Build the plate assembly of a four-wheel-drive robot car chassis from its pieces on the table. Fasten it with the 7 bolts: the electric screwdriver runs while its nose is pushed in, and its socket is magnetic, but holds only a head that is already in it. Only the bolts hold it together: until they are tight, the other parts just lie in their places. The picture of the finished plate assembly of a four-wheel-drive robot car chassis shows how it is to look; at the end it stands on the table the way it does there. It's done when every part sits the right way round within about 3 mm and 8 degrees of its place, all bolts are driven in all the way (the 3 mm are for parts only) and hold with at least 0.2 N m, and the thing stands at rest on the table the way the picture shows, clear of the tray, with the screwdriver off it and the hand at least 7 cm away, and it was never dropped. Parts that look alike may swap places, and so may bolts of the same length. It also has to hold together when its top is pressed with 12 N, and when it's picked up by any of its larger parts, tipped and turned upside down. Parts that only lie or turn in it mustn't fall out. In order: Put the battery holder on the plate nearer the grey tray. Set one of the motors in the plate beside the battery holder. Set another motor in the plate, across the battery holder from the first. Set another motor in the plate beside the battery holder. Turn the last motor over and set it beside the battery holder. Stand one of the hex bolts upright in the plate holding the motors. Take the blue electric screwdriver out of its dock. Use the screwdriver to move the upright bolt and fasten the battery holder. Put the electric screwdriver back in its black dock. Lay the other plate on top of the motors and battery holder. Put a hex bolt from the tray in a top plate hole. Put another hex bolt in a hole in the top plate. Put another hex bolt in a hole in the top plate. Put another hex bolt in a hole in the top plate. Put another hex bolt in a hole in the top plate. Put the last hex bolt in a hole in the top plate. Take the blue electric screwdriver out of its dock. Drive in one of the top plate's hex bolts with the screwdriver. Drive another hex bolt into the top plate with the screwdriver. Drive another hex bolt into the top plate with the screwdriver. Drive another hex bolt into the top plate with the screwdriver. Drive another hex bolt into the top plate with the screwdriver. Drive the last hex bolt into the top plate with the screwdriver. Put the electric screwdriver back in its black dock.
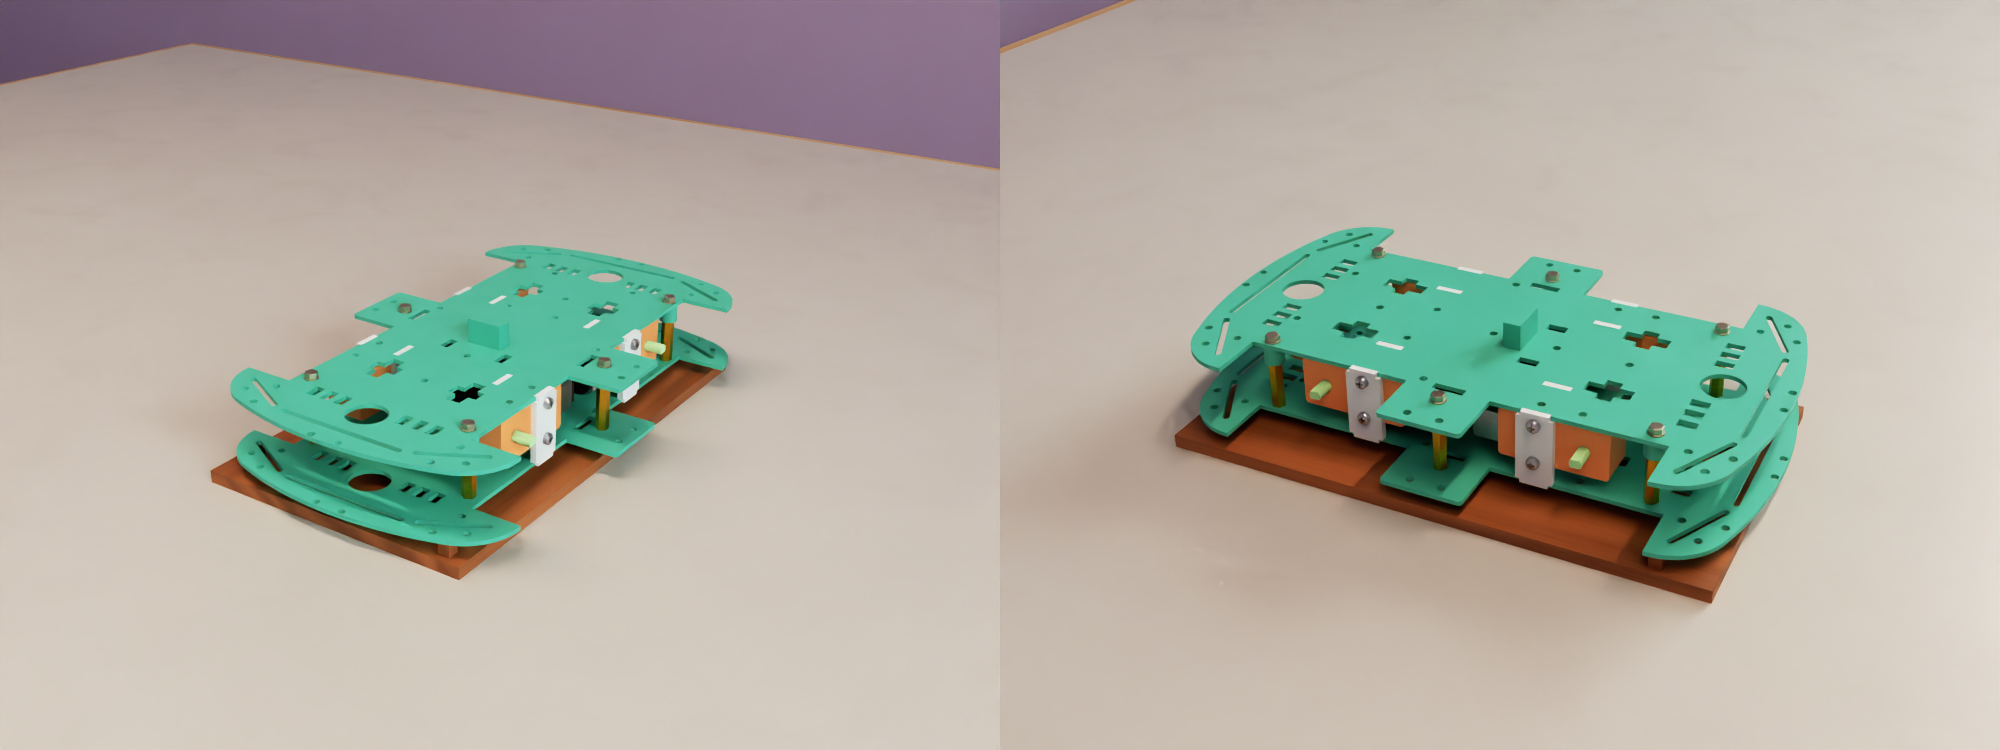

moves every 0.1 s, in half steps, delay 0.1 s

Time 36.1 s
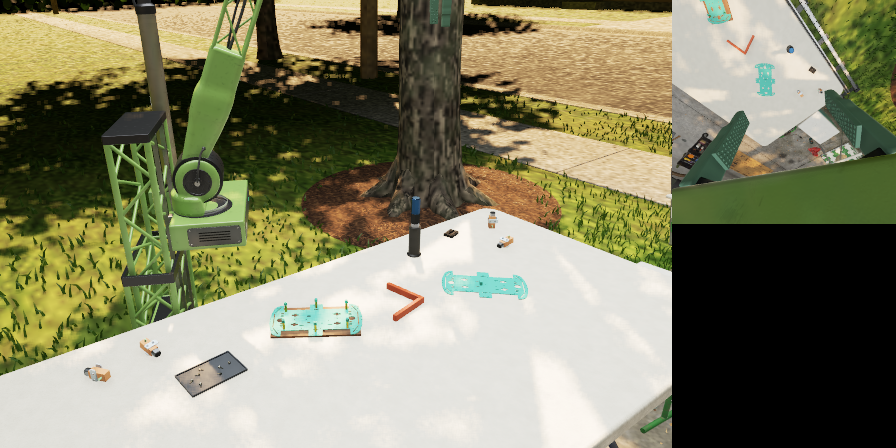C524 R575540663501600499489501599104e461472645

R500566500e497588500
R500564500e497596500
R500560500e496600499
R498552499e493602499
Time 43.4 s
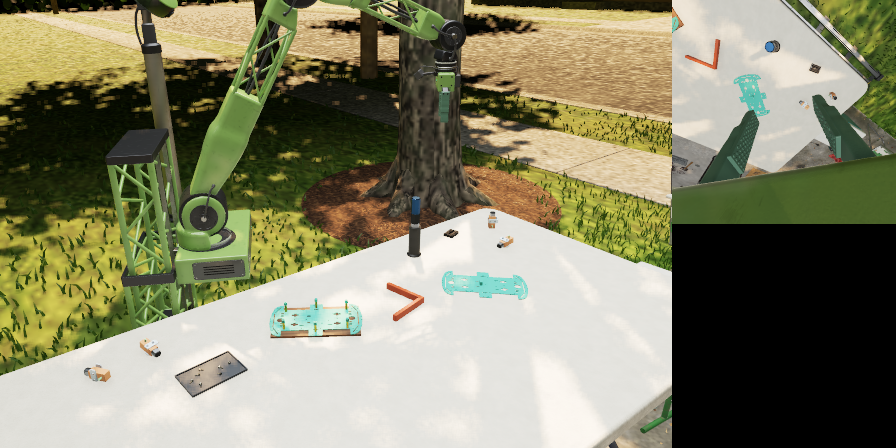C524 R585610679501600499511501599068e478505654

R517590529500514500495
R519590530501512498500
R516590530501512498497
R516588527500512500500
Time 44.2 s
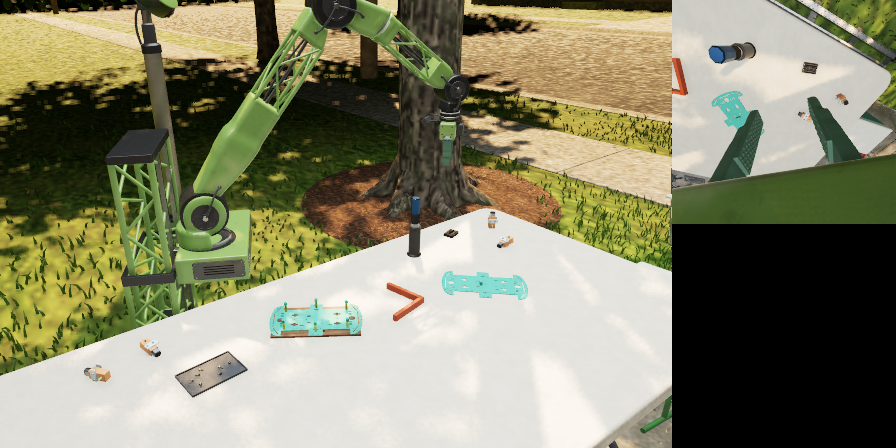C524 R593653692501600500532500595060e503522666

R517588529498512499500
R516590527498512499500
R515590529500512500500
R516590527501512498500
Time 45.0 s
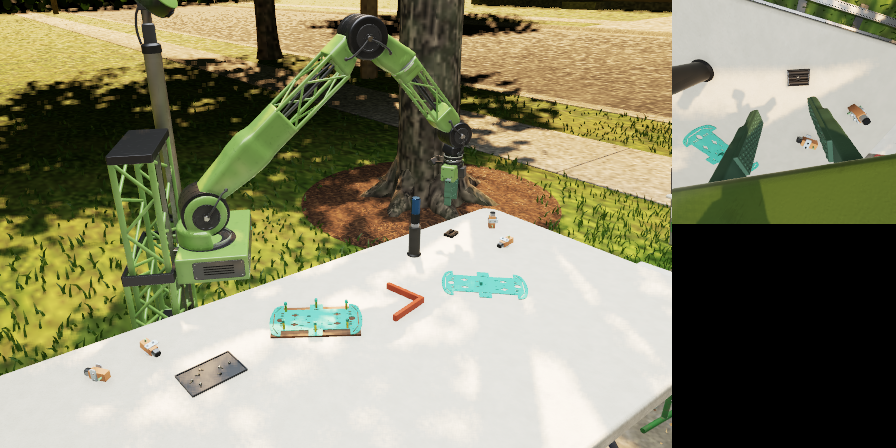C524 R601693705501600499549500587060e525546679

R515584529501512498500
R513574525500510500500
R511556518500508500500
R506536511500506500500
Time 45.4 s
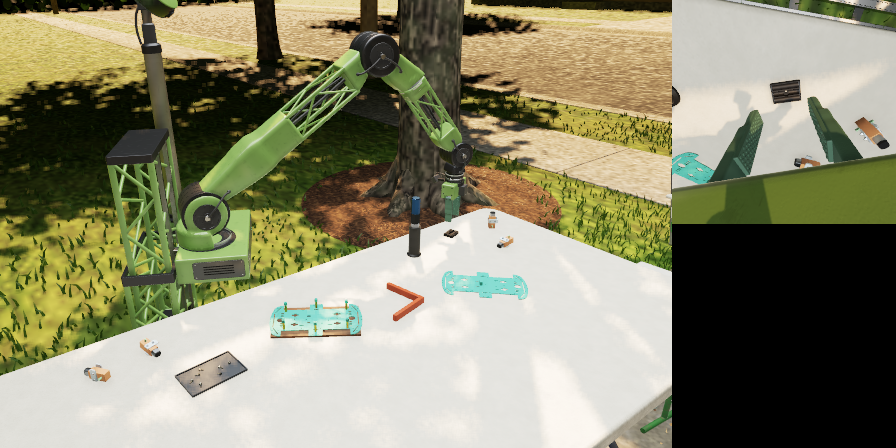C524 R604709711501600499556500583060e533558684

R503518505
hold
hold
R500500500
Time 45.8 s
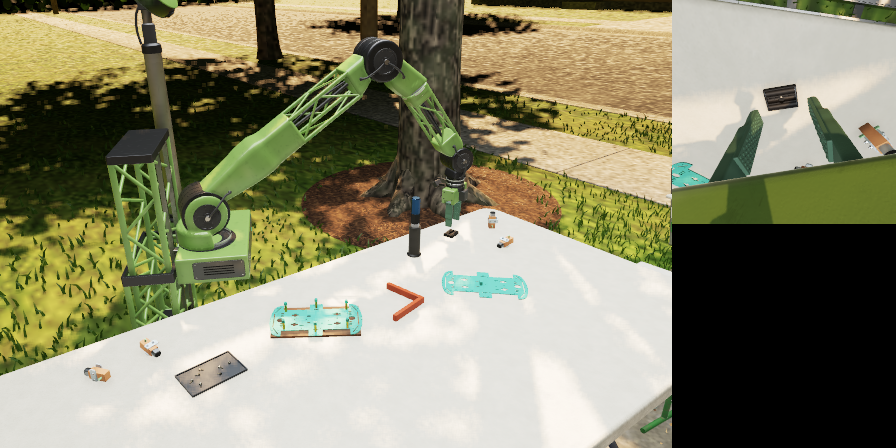C524 R604712711501600500557500582060e534560685

hold
hold
hold
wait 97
R498504499501502498500
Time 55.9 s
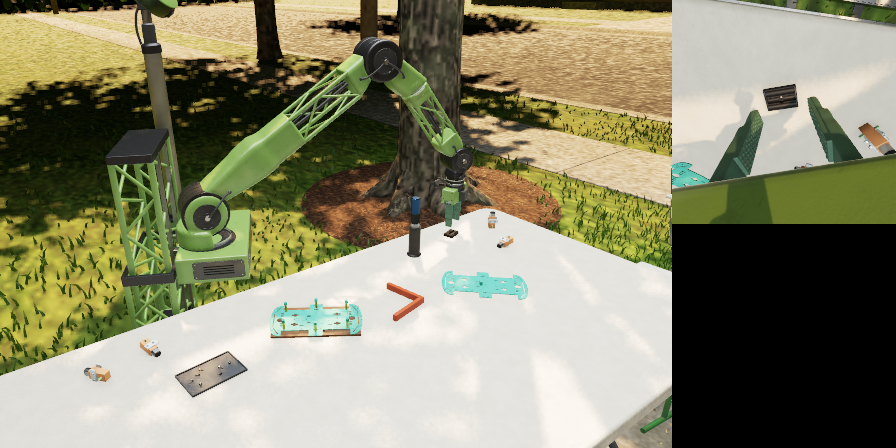C524 R604712711501600500557500582060e534560685

R497510497501508498500
R497522497498510499500
R495538496498510499500
R497542497500508500500
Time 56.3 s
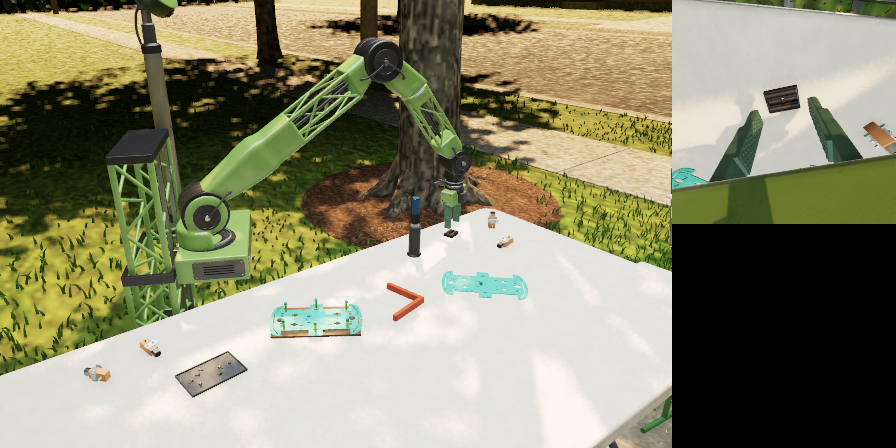C524 R604716711502600499561499579060e535563686

R498534499500504500500
R500526500500502500500
R500516500
R500506500
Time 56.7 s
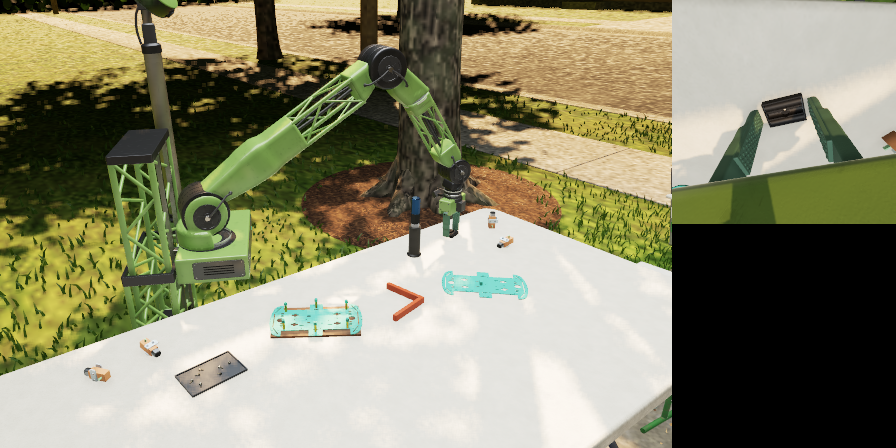C524 R603723710502600500564499577060e538567687

hold
R500500500500500500476
hold
hold
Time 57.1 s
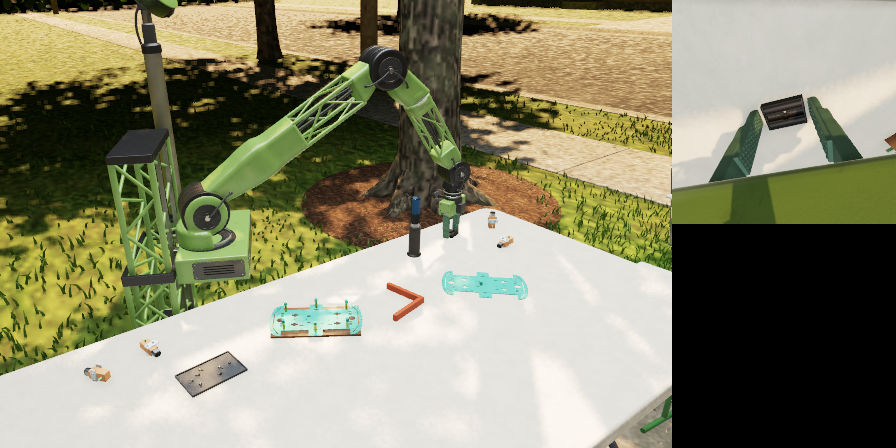C524 R603723710502600500564499577052e538567687

hold
hold
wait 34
R500496500
R500490500
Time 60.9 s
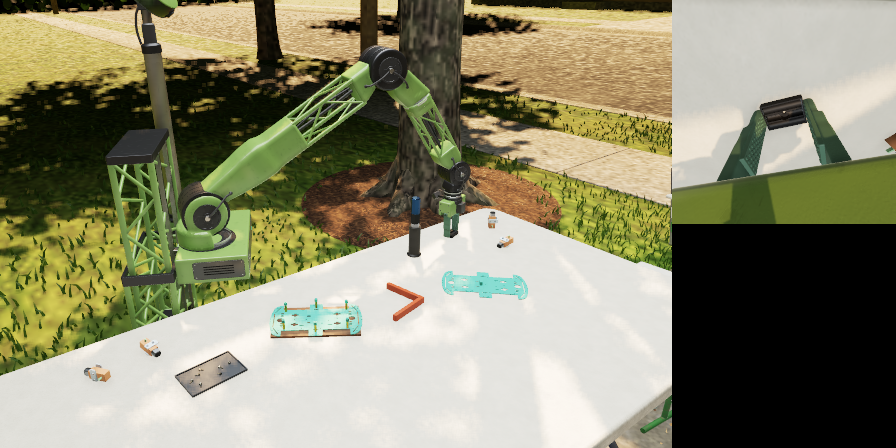C524 R603723710502600500564499577049e538567687

R498476496500496500500
R497464492500492500500
R493448483500484500500
R490438475500476500500
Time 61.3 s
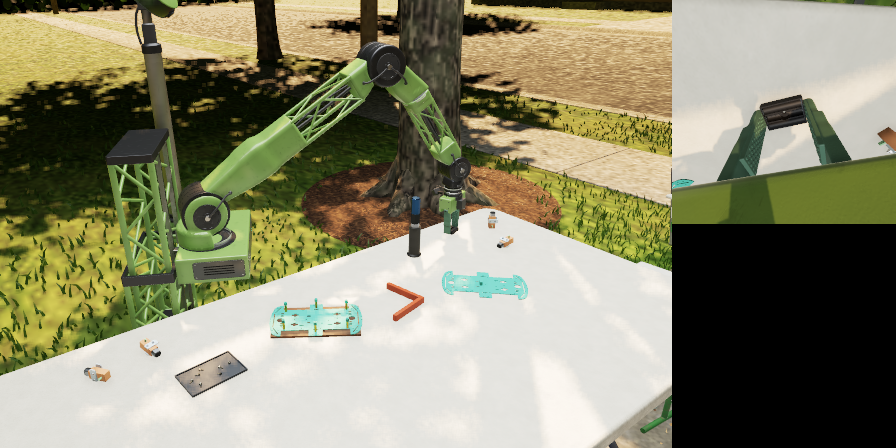C524 R603717709502600500560499580049e534561684

R488426465500470500500
R485424460499466502500
R483422459499464502500
R483422461499464502500
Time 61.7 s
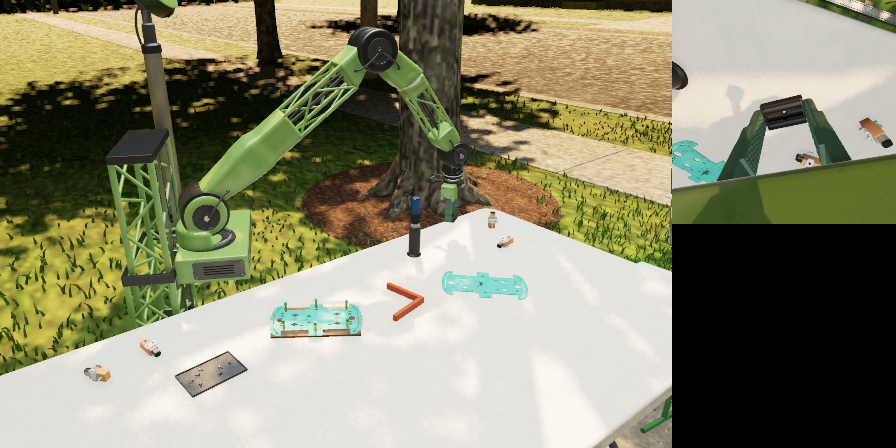C524 R600701701502600500539500592049e526547677

R486422461499462502500
R485424460500462503500
R483424459502464501500
R483424459500464500500
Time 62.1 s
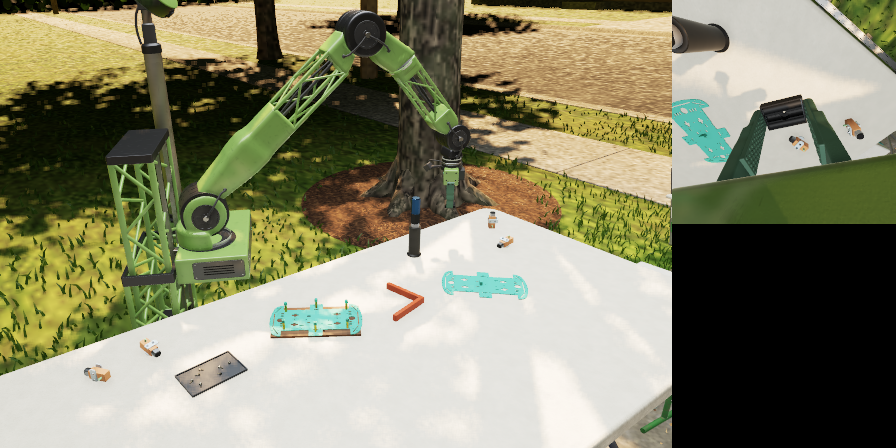C524 R596683693501600500511500599049e517535669

R486432464499466502500
R488442471499472502500
R492460479500482500500
R493472486500488500500
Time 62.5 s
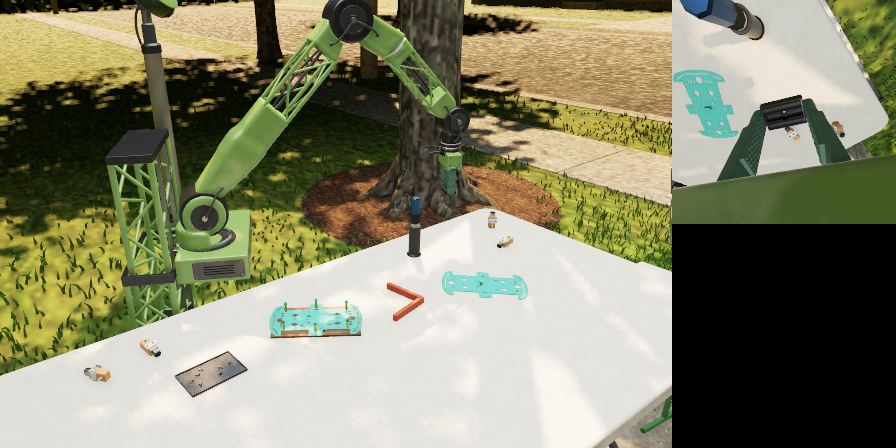C524 R593669685501600500487500599049e509527664

R498488493
hold
R500500500500500500500
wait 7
B499499500
B495497499
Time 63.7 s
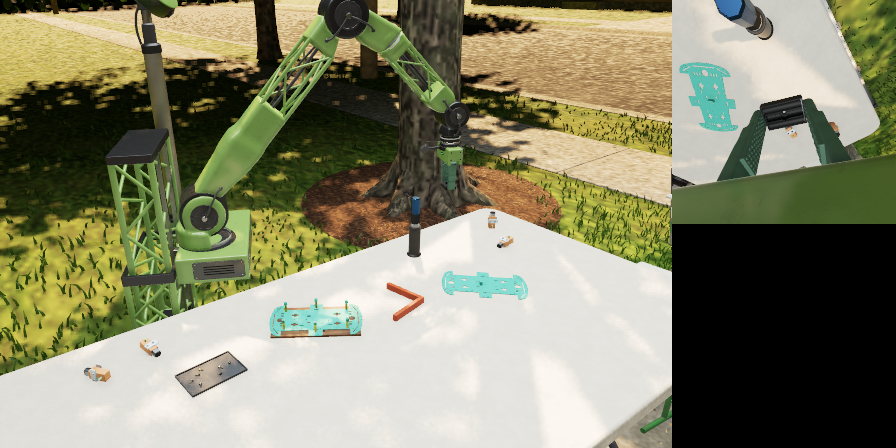C524 R592667684501600500484500599049e508526663

B488494498
B481490496
B475486495
B469483494
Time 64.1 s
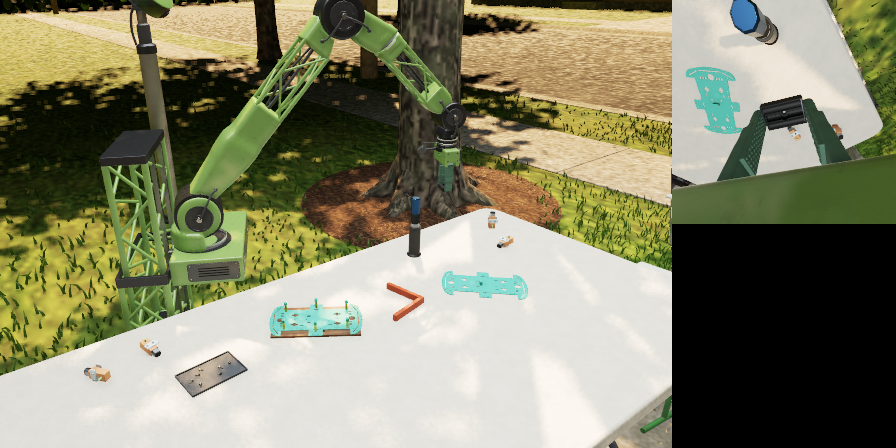C524 R587667678501600500484501599049e502526656

B463480493
B457477492
B453474491
B450471491
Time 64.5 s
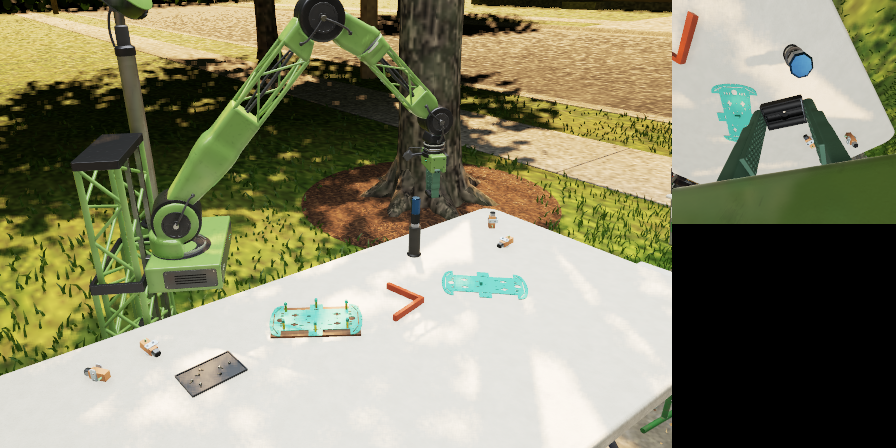C524 R572667662501600500487500599049e485526642

B446469490
B443467489
B442465489
B441463488
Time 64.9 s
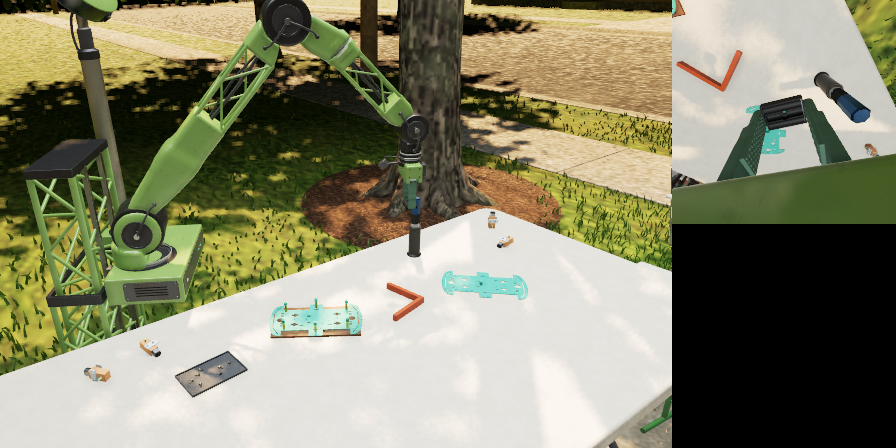C524 R550666639501600500490500599049e462526621

B441463488
B441463489
B443463489
B445464489
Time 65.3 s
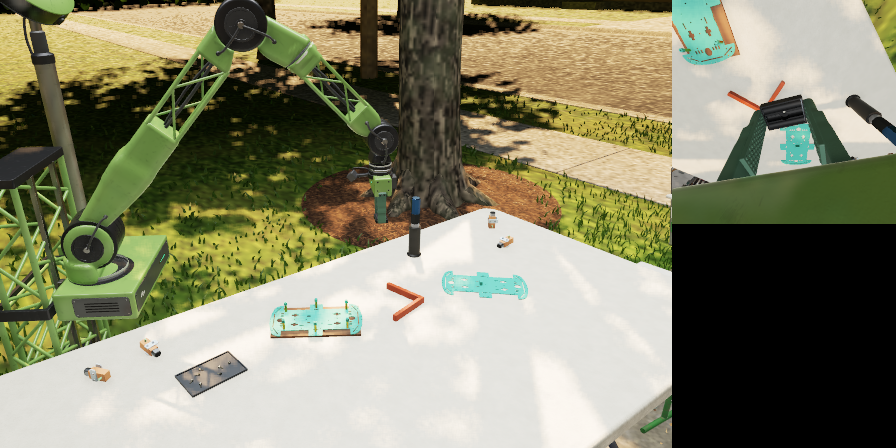C524 R525667614501600500493500600049e437526599

R500500500 B448465489
B452466490
B455469491
B459472492
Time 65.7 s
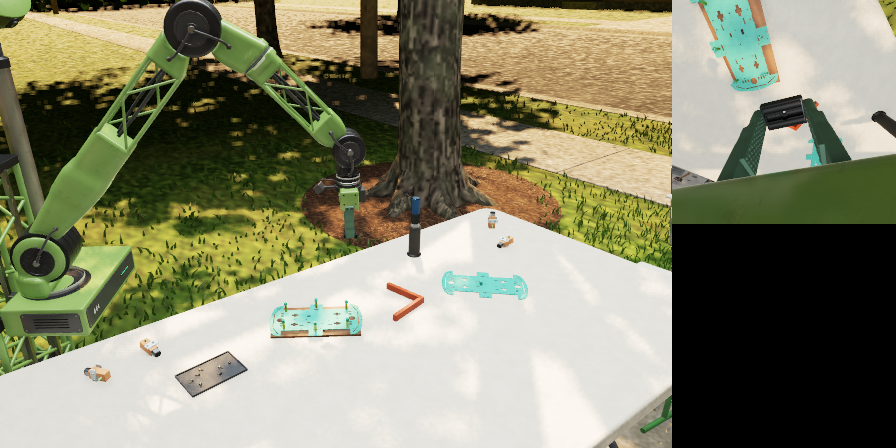C524 R504667592501600500497500600049e415526580

B465474493
B470478494
B476482495
B482486496
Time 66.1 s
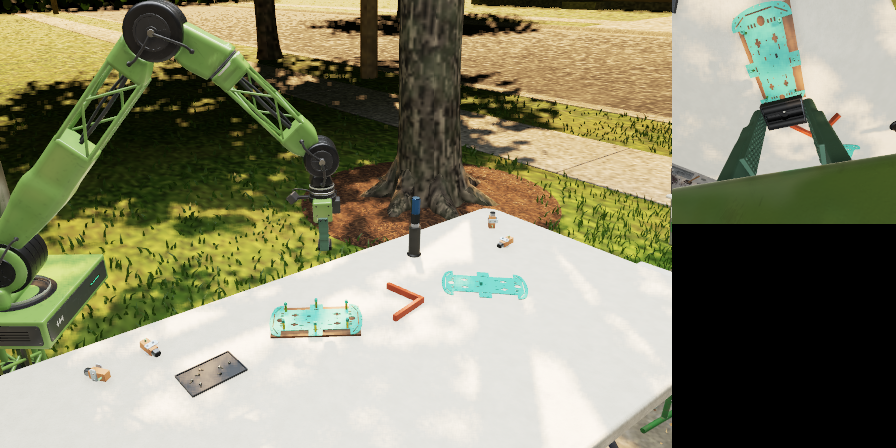C524 R489666577501600500499500600049e402526568

B487491497
B494495499
hold
hold
